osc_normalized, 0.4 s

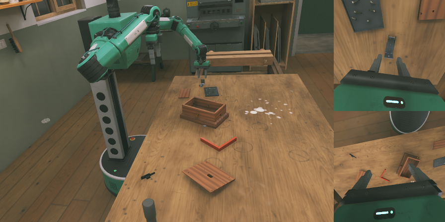R 389 -367 432, 0 0 -100, 0 100 0, 110. L 547 303 64, 0 1 -100, -99 17 0, 44. Base. Camera 733 -1562 801, -23 85 -48, 97 20 -10

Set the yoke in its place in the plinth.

[0.000, 0.000, 0.000, 0.000, 0.000, 0.000, -1.00, -0.007, -0.016, -0.068, 0.004, 0.001, -0.009, 0.20, 0.000, 0.000, 0.000]
